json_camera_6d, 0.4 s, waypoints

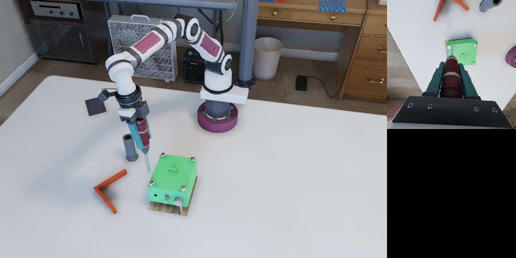R -146 31 1060, 16 76 63, 41 -64 65, 34. Camera 1787, -3 -73 -68
{"arm": {"position": [-0.146, 0.031, 1.060], "rotation": [-0.898, -0.156, 0.411, 0.410, -0.635, 0.655], "gripper": 0.034}}

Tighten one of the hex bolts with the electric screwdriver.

{"arm": {"position": [-0.138, 0.055, 1.061], "rotation": [-0.898, -0.149, 0.415, 0.410, -0.630, 0.660], "gripper": 0.024}}
